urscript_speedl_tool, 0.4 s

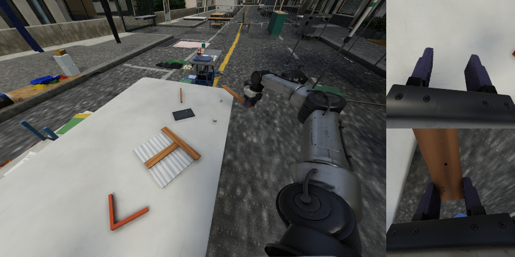R 354 464 679, -3 100 0, 91 3 41, 37. L -411 358 -207, -48 82 31, 54 0 84, 52. Base. Head -57 45. Camera 597, 0 71 71, 100 0 0

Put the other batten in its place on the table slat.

speedl(in_tool([0.015, 0.058, 0.011, -0.03, -0.04, 0.06]), a=5) # right
rq_move(180) # right
speedl(in_tool([0.000, 0.000, 0.000, 0.00, 0.00, 0.00]), a=5) # left
rq_move(114) # left
set_base([0.000, 0.000, 0.000])
set_head([0.00, 0.00])
